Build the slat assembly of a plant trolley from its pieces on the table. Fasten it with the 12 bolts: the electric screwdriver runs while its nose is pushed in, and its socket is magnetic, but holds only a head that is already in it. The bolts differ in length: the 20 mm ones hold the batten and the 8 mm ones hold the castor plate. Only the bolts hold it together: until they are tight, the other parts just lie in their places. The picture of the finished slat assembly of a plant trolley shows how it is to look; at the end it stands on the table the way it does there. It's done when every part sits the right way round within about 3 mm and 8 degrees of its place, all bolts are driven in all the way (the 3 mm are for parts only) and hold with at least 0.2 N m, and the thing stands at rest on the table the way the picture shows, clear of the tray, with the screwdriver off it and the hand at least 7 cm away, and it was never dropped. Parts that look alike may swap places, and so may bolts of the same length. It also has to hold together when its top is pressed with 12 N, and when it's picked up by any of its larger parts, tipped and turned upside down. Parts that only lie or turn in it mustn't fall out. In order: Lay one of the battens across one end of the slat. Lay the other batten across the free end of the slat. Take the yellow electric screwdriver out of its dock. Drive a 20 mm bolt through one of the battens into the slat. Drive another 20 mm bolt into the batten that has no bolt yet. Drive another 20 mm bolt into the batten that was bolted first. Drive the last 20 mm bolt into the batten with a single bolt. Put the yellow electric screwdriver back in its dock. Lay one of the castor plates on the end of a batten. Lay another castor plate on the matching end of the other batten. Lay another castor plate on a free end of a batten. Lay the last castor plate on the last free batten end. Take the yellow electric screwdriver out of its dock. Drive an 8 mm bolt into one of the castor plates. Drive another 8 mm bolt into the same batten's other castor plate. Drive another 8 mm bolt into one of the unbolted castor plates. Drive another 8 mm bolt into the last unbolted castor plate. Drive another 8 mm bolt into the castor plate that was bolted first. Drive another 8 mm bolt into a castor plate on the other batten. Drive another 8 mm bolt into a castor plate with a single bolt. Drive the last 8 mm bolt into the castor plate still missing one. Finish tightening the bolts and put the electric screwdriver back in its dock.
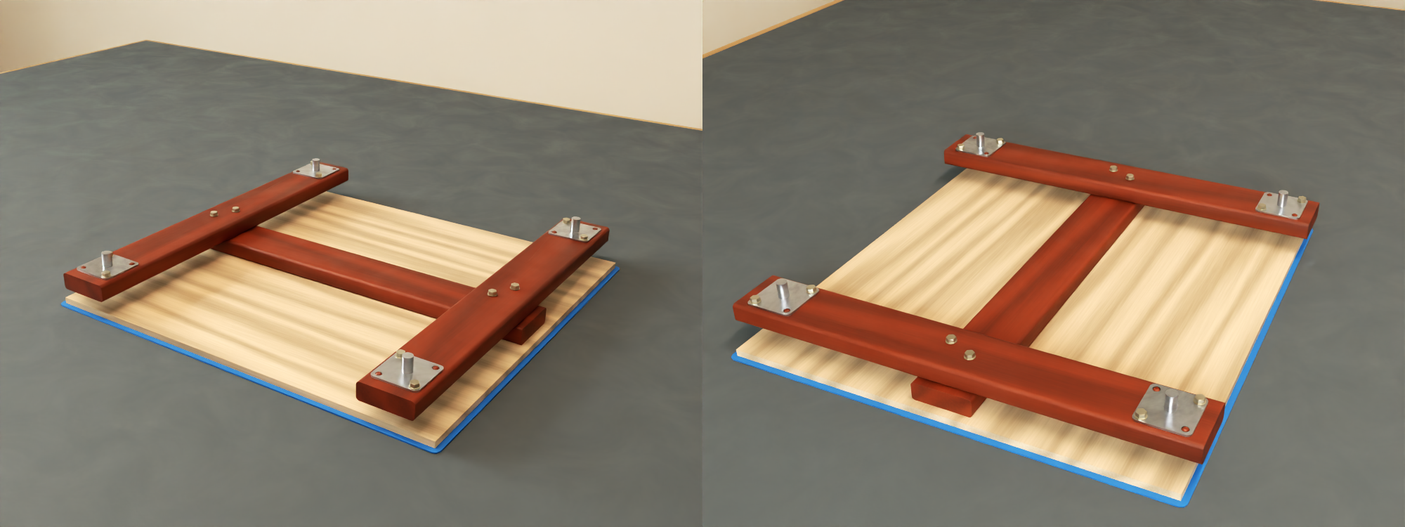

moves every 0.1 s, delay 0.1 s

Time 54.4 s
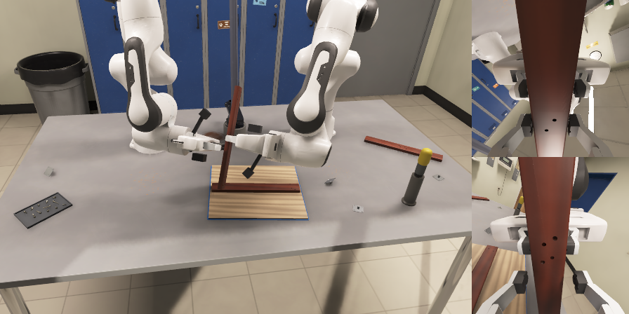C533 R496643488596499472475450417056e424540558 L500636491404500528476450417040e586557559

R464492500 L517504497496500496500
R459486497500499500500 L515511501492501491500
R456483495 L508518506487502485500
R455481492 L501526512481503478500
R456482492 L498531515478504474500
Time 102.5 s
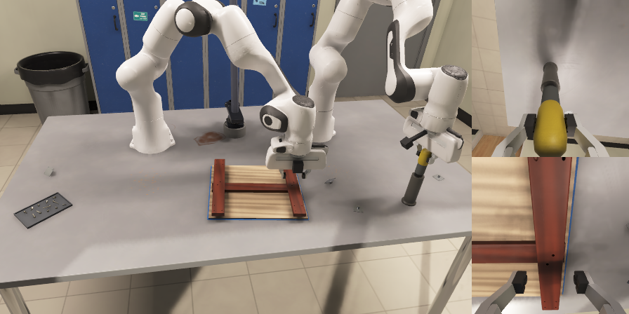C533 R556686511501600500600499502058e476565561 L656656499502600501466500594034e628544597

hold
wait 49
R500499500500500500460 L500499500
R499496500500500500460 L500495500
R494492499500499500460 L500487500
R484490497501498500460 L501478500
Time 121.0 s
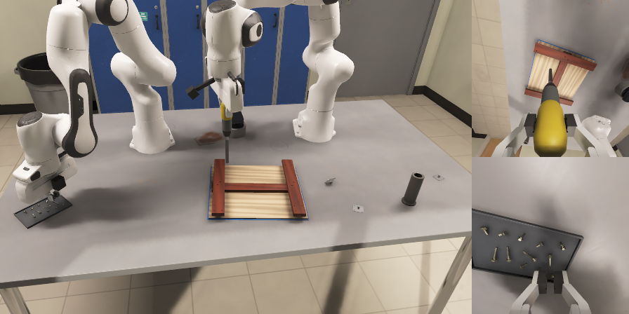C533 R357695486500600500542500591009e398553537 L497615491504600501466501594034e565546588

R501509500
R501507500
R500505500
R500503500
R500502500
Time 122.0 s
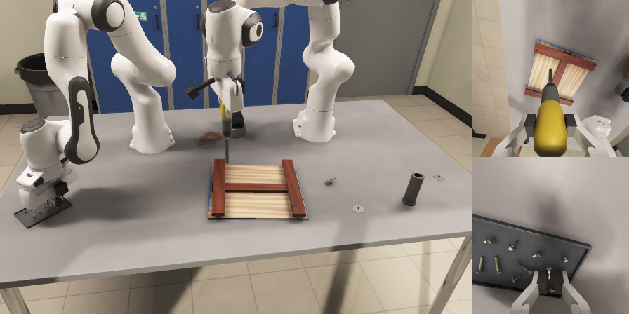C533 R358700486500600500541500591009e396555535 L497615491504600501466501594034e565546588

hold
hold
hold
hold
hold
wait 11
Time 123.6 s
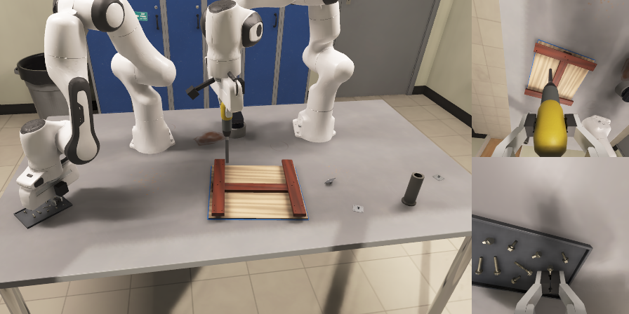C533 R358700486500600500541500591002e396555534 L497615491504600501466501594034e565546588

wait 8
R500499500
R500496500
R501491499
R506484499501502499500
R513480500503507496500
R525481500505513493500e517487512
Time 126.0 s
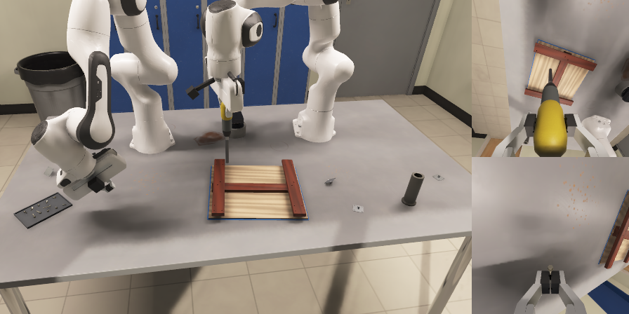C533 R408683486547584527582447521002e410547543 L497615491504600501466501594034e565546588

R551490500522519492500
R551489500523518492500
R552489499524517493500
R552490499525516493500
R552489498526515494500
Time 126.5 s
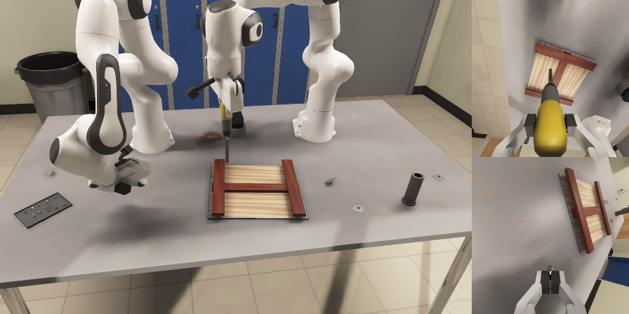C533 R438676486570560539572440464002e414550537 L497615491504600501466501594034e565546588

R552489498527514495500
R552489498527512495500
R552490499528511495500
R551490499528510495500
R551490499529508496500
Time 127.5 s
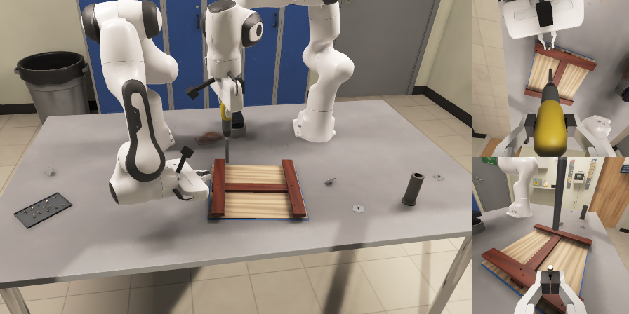C533 R489666486587509549549497413002e424562523 L497615491504600501466501594034e565546588

R523500509504501499500
R518501509
R512502507
R507501504
R503500502
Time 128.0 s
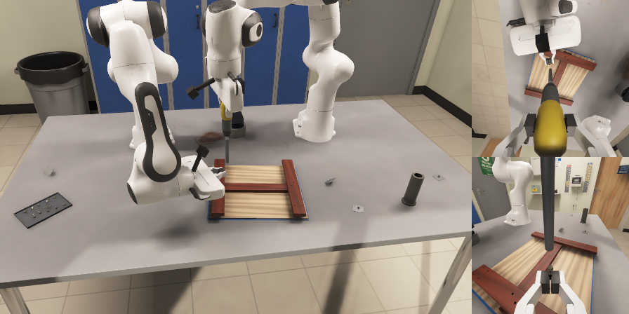C533 R497667490587506548548500413002e426562523 L497615491504600501466501594034e565546588

hold
hold
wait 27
L499501499
L497503498
L496505498
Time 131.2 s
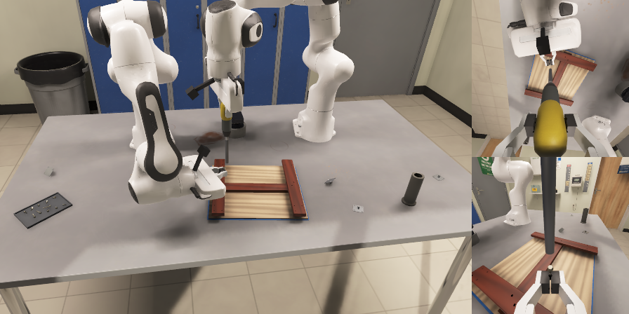C533 R497667491587506548548500412002e426562524 L497616491504600501466501594034e565546588

L496505497
L497505498
L499504499
L500504500
L500504500
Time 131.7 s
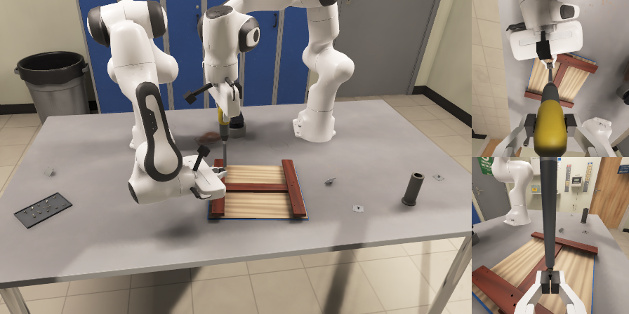C533 R497667491587506548548500413002e426562524 L496619490504600501466501594034e563547587

L500504500
L500506500
L501508500
L500509501
L500508501
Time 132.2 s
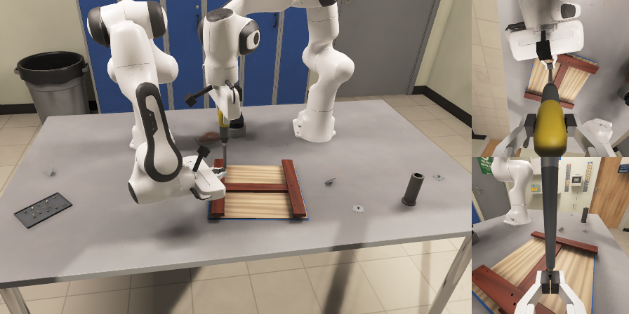C533 R497667491587507548548500412002e426562523 L496620490504600501466501594034e563547587

hold
hold
hold
L501502501
R500498500 L501499501
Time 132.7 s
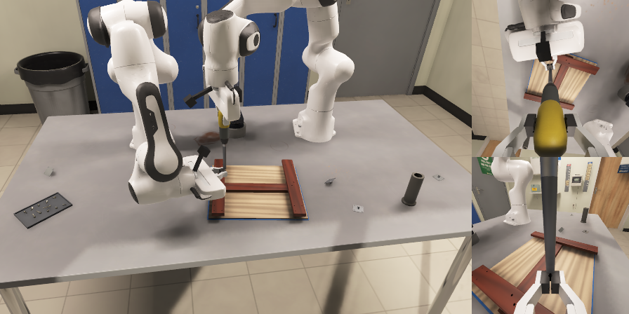C533 R497667491587506548548500412002e426562524 L496621490504600501466501594034e563547587

L501498501
hold
hold
hold
hold
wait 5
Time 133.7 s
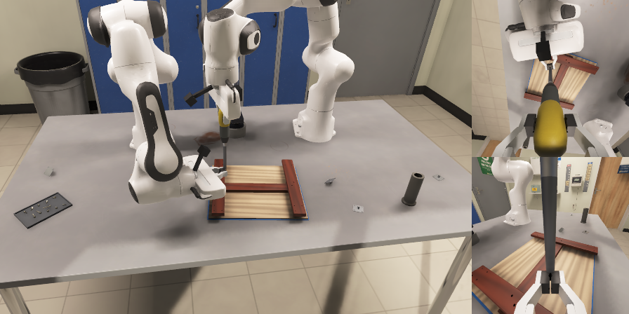C533 R497667491587506548548500412002e426562524 L496620490503600500466501594034e563547587

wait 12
L500499500
R500500500500500500515 L500498500
R499500500500500500508
hold
hold
hold
hold
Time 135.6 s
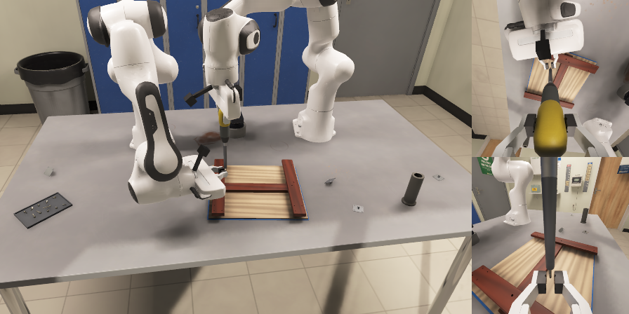C533 R497667491587506548548500412010e426562524 L496620490504600501466501594034e563547587

hold
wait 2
R497500498 L500496500
R492499495 L500493500
R484499492 L499492503
R477499489499500501500 L498495508
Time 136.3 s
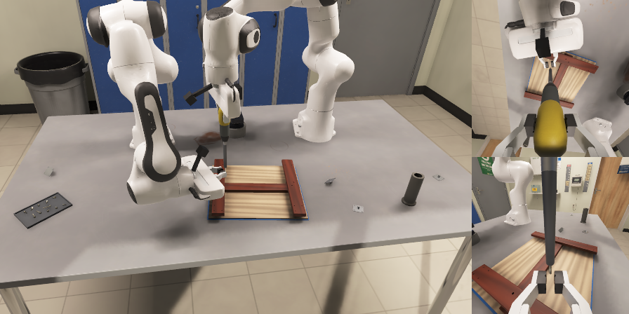C533 R496666490587506548548500412010e426562523 L496619490504600501466501594034e563547587

R468501489498500504500 L497505516
R461503491497500507500 L496515522
R454507494495500510500 L494524527
R450510497493500513500 L493527529
R448510499492500515500 L495529528
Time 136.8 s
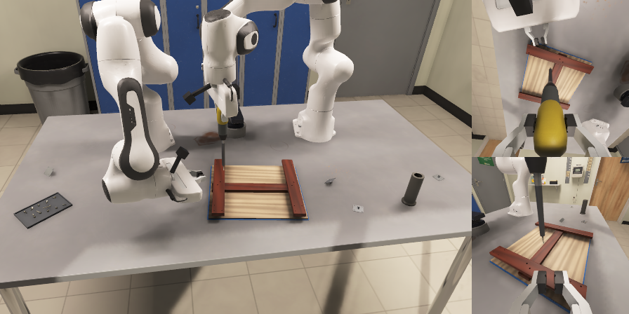C533 R475668485586519547548500412010e420558527 L493625501504600501466501594034e566544591

R447510499493500516500 L495527526
R447510499493500516500 L497524519
R447510499492500516500 L499521511501500500500
R447510498492500516500 L500514505
R446509498492500517500 L500508502
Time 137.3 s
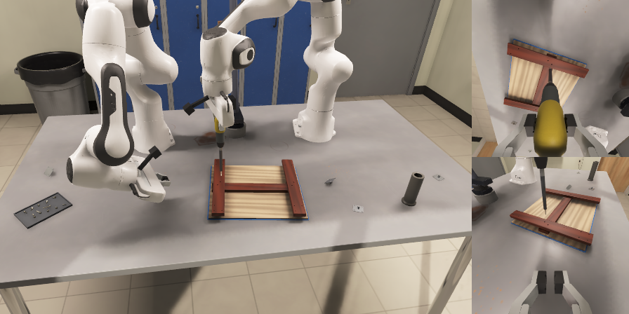C533 R450673484578546542547501412010e416553533 L492638510504600501466501594034e566544593

R446509498492500517500 L500503500
R447508498492500516500
R447510499492500516500
R447510499492501516500
R446510499492501517500
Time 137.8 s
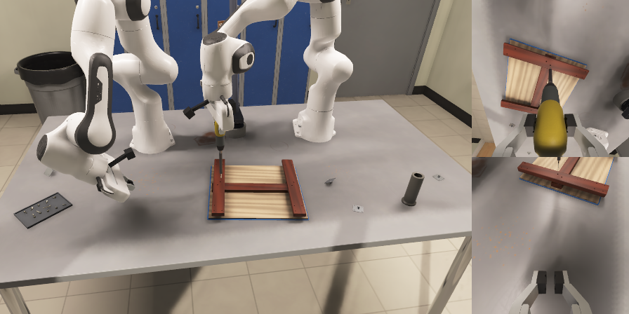C533 R421678483562571533546501411010e413549539 L492640511504600501466500594034e565544593

R445509498492500517500
R446508498492500516500
R446508498492501516500
R446509498492501516500
R446510498492501517500
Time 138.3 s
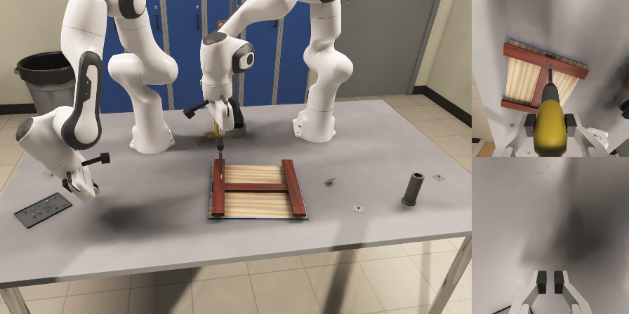C533 R392682482540589520544501410010e410548541 L492640511504600501466500594034e565544593

R446511498492501517500
R447510497491500516500
R448510498492500515500
R450510499492501515500
R460512499493501513500
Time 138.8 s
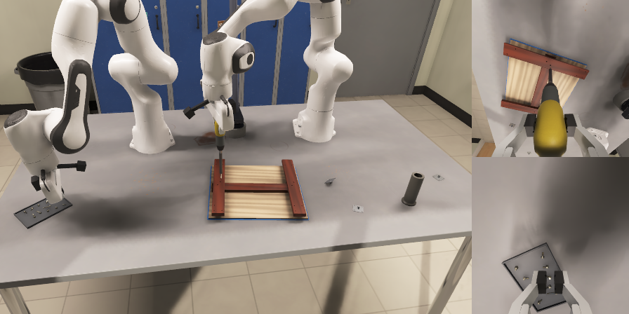C533 R364687480514599506542500409010e406550538 L492640511504600501466500594034e565544593

R472514499495501509500
R485513499498500505500
R494510499
hold
R500502500
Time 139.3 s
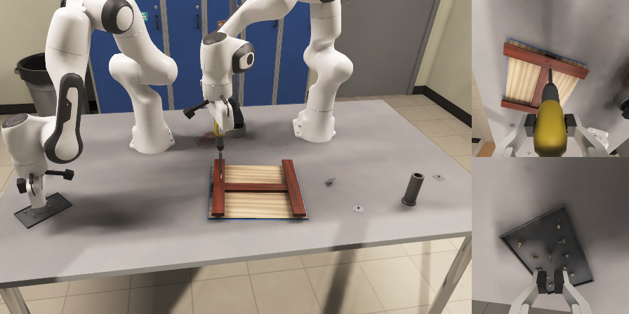C533 R351693480501600499541499409010e403555532 L492640511504600501466500594034e565544593

hold
hold
hold
hold
hold
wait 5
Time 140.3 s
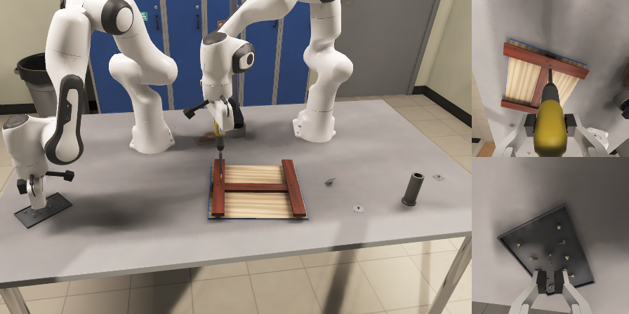C533 R351694480500600499541499409010e403555532 L492640511504600501466500594034e565544593

hold
hold
hold
hold
hold
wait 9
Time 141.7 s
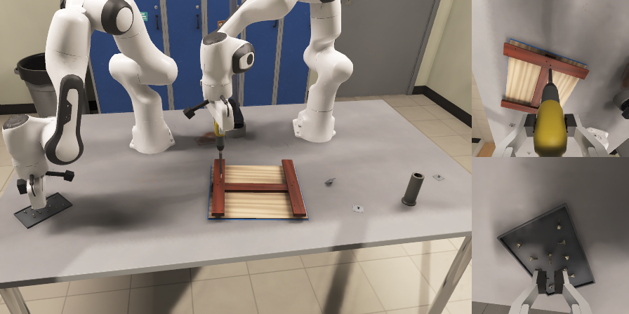C533 R351693480500600499541499409010e403555532 L492640511504600501466500594034e565544593

hold
hold
hold
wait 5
R500503500500501500500 L499502499
R500506500 L498504499
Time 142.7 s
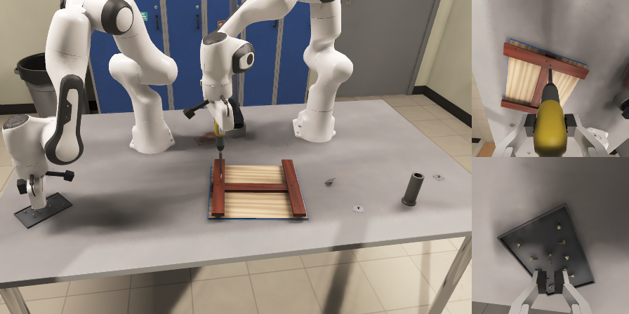C533 R351694480500600499541499409010e403555532 L491640511504600501466500594034e565544593

R501509501500501500500 L498506500
R500509500 L498505500
R500508500 L499505499
R500506500 L500504500
R500504500 L500502500
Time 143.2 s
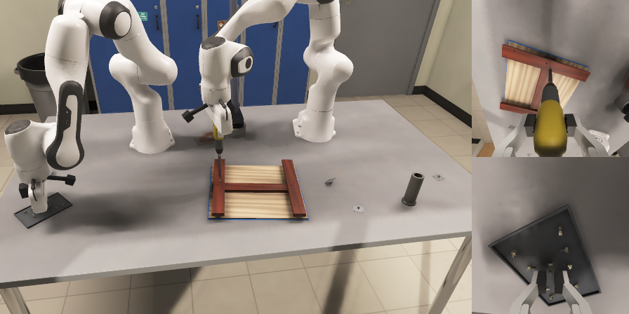C533 R351698480500600499540499408010e402558529 L491644511504600501466500594034e563545592

R500504501 L499501499
L500500499
R500502500 L501500500
L501499501
R500502500 L501500501
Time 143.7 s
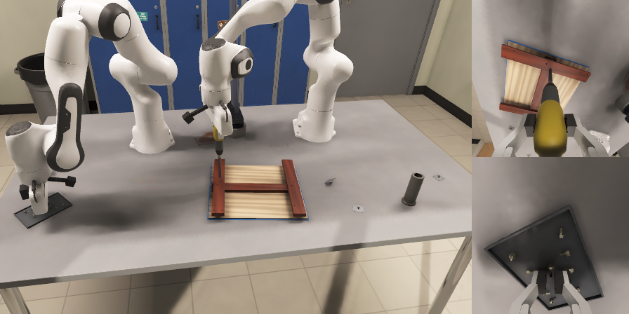C533 R351699480500600499540499408010e401559529 L491644510504600501466500594034e563546592

L500500501
R500501500500500500491 L499500501
L499500500
L499500499
L500500499
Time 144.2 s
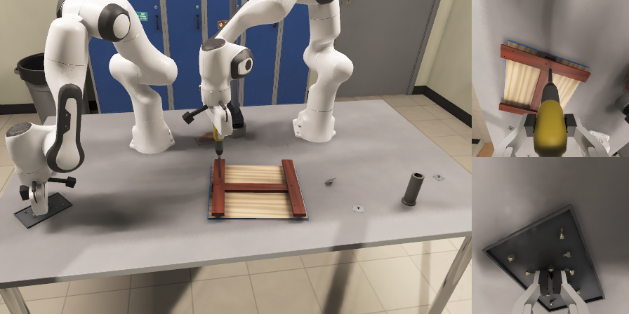C533 R351700480500600499540499408002e401559528 L491645511504600501466500594034e563546592

L500500500
hold
R500501500
R500501500
hold
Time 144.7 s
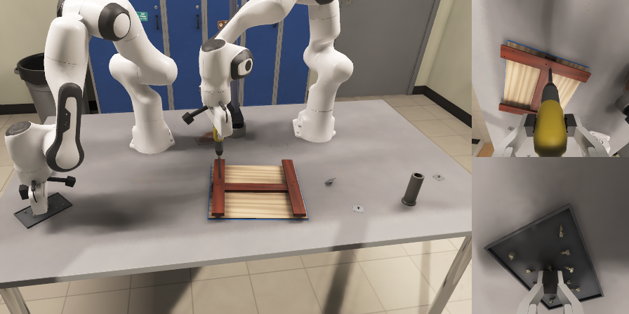C533 R351699480500600499540499408000e401559529 L491645511504600501466500594034e563546591

hold
hold
hold
hold
hold
L501499499
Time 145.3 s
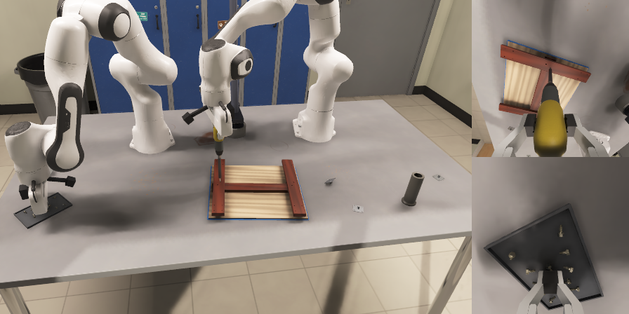C533 R351699480500600499540499408000e401559529 L491645511504600501466500594034e563546591

hold
hold
hold
hold
hold
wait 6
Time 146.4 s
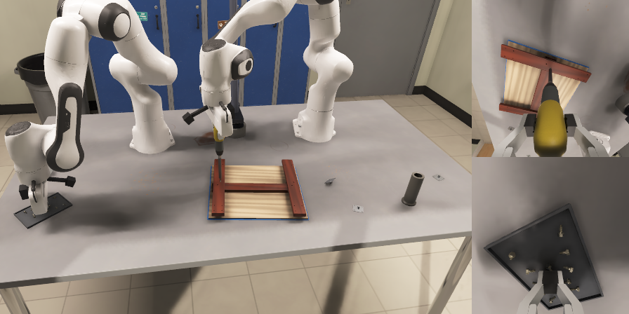C533 R351699480500600499540499408000e401559529 L491645510504600501466500594034e563546591

hold
hold
hold
hold
hold
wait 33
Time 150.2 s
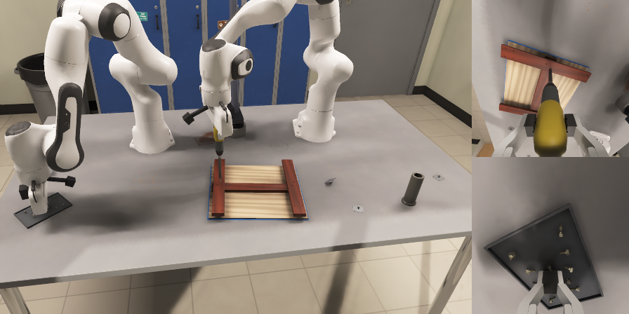C533 R351699480500600499540499408000e401559529 L491645510504600501466500594034e563546591

hold
hold
hold
hold
hold
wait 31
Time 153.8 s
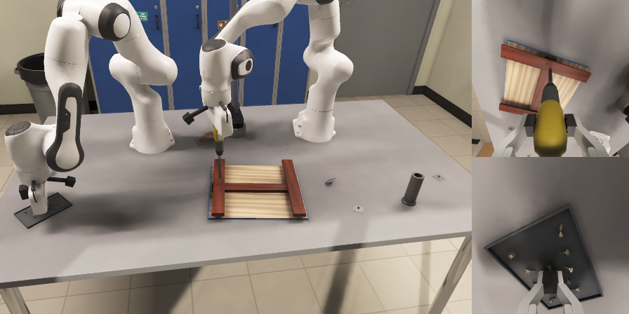C533 R351699480500600499540499408000e401559529 L491645510504600501466500594034e563546591

hold
L500500500
L500502500
L500504500
L500505500
L500504500
L500503500
L500503500
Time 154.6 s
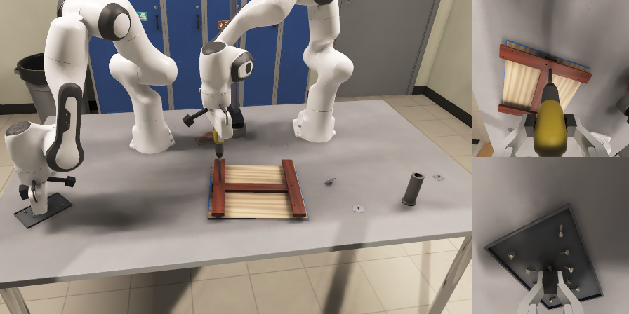C533 R351699480500600499540499408000e401559529 L491647510504600501466500594034e562546591

hold
hold
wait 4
L500501501
L499500501
hold
